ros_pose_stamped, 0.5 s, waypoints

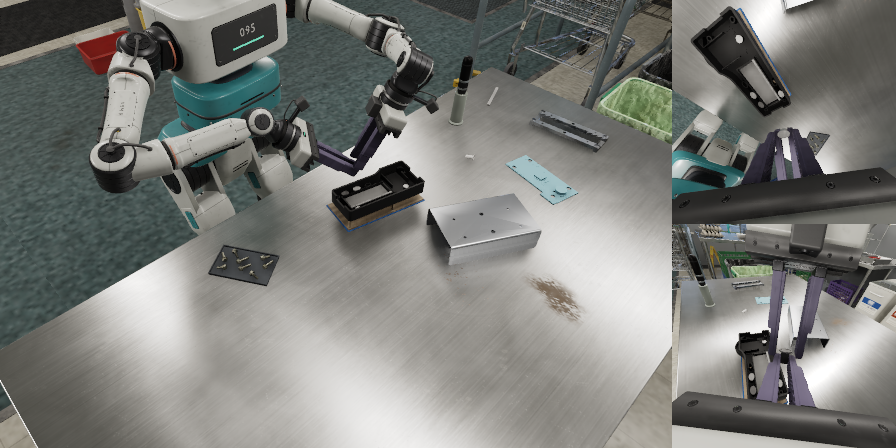R 493 -8 947, 53 63 -57, 76 -65 -1, 13. L 503 3 971, -28 -32 -90, 76 -64 -1, 32. Base. Camera 1119 -791 1745, -46 54 -70, 75 66 1
right_pose: {position: {x: 0.4931, y: -0.0082, z: 0.9470}, orientation: {x: -0.806, y: -0.369, z: -0.419, w: 0.198}}
right_gripper: {position: 0.0130}
left_pose: {position: {x: 0.5025, y: 0.0031, z: 0.9714}, orientation: {x: 0.884, y: 0.413, z: -0.200, w: 0.088}}
left_gripper: {position: 0.0317}
base: {forward: 0.0000, left: 0.0000, turn_left: 0.000}

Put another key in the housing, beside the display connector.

right_pose: {position: {x: 0.4931, y: -0.0083, z: 0.9470}, orientation: {x: -0.806, y: -0.368, z: -0.419, w: 0.198}}
right_gripper: {position: 0.0069}
left_pose: {position: {x: 0.5025, y: 0.0027, z: 0.9712}, orientation: {x: 0.884, y: 0.412, z: -0.202, w: 0.089}}
left_gripper: {position: 0.0157}
